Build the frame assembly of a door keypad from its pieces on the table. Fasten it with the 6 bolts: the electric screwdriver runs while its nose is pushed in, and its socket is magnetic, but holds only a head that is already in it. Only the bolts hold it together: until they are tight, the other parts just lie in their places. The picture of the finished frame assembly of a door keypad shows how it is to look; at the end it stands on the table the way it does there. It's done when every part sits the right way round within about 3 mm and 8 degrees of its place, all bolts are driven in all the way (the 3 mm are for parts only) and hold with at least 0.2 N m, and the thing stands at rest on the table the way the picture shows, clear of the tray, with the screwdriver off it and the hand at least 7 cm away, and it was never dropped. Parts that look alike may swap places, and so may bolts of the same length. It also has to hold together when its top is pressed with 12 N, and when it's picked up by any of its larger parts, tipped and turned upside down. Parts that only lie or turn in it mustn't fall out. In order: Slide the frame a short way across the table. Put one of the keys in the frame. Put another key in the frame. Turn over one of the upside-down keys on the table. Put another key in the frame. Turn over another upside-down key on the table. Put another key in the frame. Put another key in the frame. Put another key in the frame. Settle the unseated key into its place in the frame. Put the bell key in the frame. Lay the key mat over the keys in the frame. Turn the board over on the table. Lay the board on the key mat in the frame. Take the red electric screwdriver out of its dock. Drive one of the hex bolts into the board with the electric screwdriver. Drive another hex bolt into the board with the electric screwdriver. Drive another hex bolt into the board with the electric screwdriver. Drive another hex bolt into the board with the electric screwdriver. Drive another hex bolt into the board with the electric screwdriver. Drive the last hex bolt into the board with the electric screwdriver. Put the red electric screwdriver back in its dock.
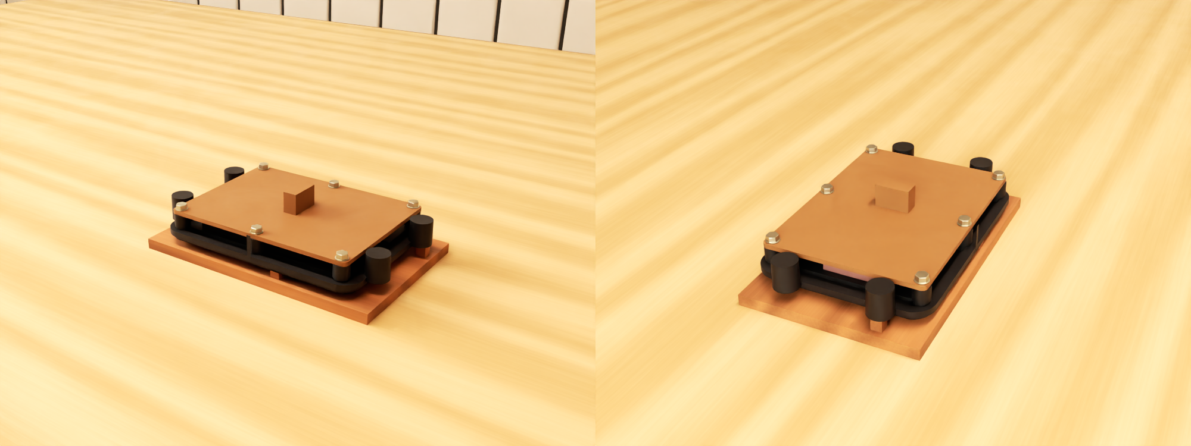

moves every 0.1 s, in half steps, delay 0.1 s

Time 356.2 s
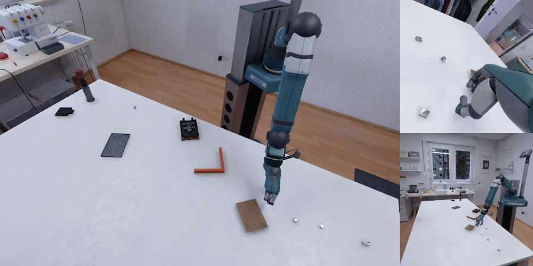C545 R572686351503600498473499404013t517527606i517567607m507544574e585558425

R491496464490524484500t501507498i501494498m500500497
R491498464490524484500t500496502i499503502m500500502
R490498463489524483500
R490498463489524483500
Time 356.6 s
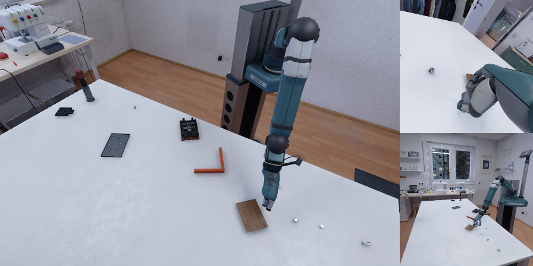C545 R570686343514599490456497410006t518532605i518563606m507543572e584561424

R490498463489524483500
R491496461490524481500
R490498463490524481500
R490498465490520484500
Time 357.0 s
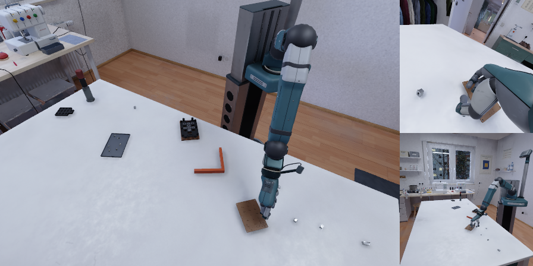C545 R569685334525595479440498420012t517528606i517566608m507544574e583566422

R490498471490518487500
R494496476493514489500
R497498485495508493500
R500500494497504497500
